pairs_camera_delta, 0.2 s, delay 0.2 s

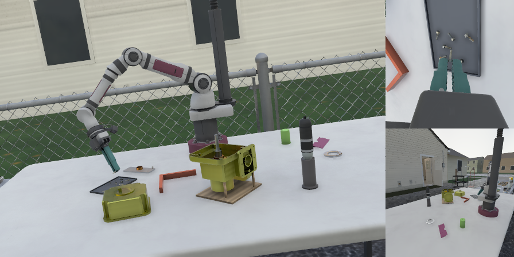R -286 148 1511, 51 84 -20, -50 48 72, 6. Camera 1258, -14 -96 -23

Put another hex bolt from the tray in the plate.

position x=+3 y=-7 z=+28 rotation rx=+5.9 ry=+24.1 rz=-13.9 grip=-6
